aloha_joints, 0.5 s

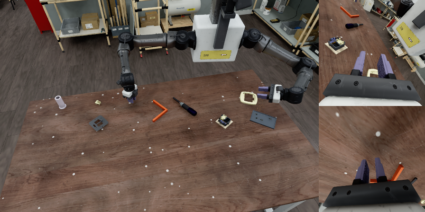R joints 62 94 -72 104 90 -81 -50, 369 -577 849, -1 2 -100, -87 49 2, 19. L joints 64 57 -65 101 150 -78 120, 443 197 961, -43 -87 -26, -88 32 36, 34. Torso joints 215. Base. Camera 1288 -386 1824, -66 -1 -75, 1 100 -2
[1.117, 1.001, -1.138, 1.766, 2.624, -1.357, 2.101, 0.36, 1.087, 1.632, -1.257, 1.815, 1.575, -1.408, -0.877, 0.20, 0.215, 0.000, 0.000, 0.000]

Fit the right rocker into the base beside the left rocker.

[1.134, 1.003, -1.139, 1.770, 2.633, -1.358, 2.113, 0.36, 1.078, 1.684, -1.263, 1.531, 1.634, -1.390, -1.281, 0.20, 0.207, 0.000, 0.000, 0.000]
